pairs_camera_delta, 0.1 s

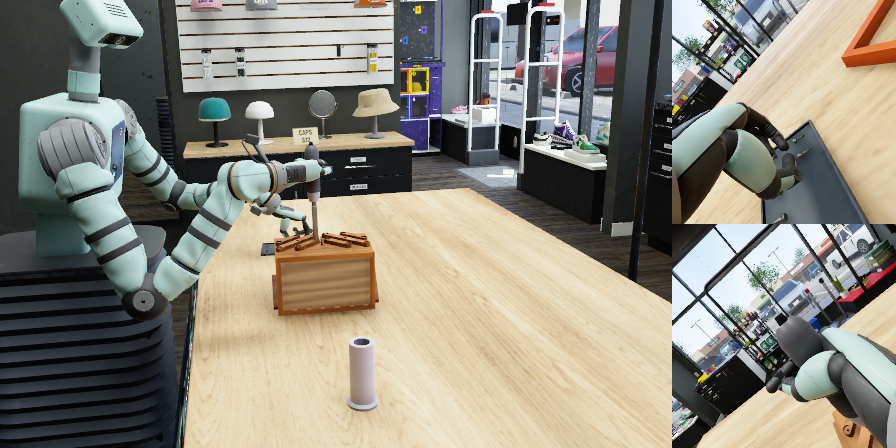R -30 -129 1387, 38 -22 90, 93 6 -37, 0, tips 11 46 98, 17 26 97, 5 35 64. L -100 51 1769, 18 95 24, -97 21 -12, 0, tips 15 -30 91, 15 -49 92, 5 -37 62. Base. Camera 543, -3 -96 -27

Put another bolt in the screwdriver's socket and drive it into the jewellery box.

R: position x=+1 y=+3 z=+0 rotation rx=+0.6 ry=+0.0 rz=-0.1 thumb thumb_x=+9 thumb_y=+13 thumb_z=-7 index index_x=+2 index_y=-9 index_z=-6 middle middle_x=+0 middle_y=+0 middle_z=-3 | L: position x=+0 y=+0 z=+0 thumb thumb_x=-1 thumb_y=+0 thumb_z=+0 index index_x=+0 index_y=+0 index_z=+0 middle middle_x=+0 middle_y=+0 middle_z=+0 | base forward=+0 left=+0 turn_left=+0.0
